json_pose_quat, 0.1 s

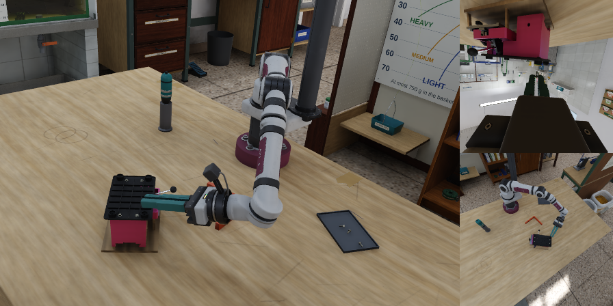R 528 148 138, 48 -85 -21, 87 49 0, 6. Camera 973 785 699, -63 -60 -49, -72 68 9
{"arm": {"position": [0.528, 0.148, 0.138], "rotation": [0.542, 0.393, 0.672, -0.315], "gripper": 0.006}}

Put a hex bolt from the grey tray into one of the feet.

{"arm": {"position": [0.530, 0.146, 0.129], "rotation": [0.546, 0.389, 0.673, -0.314], "gripper": 0.000}}
